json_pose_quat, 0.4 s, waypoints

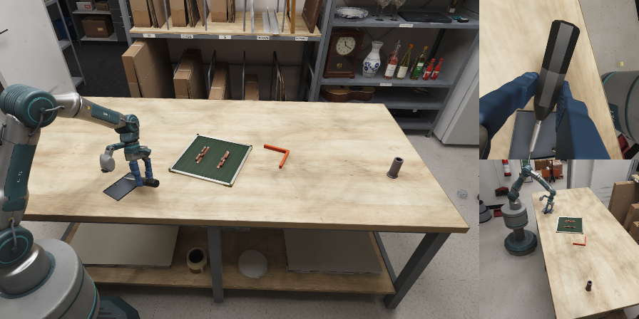R 416 -281 56, -42 -17 -89, -77 59 25, 32. Base. Camera -473 -708 926, 77 2 -63, 3 -100 1
{"arm": {"position": [0.416, -0.281, 0.056], "rotation": [0.231, 0.455, -0.860, -0.022], "gripper": 0.032}, "base": [0.000, 0.000, 0.000]}

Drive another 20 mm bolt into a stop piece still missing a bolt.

{"arm": {"position": [0.420, -0.276, 0.057], "rotation": [0.264, 0.439, -0.856, -0.069], "gripper": 0.001}}
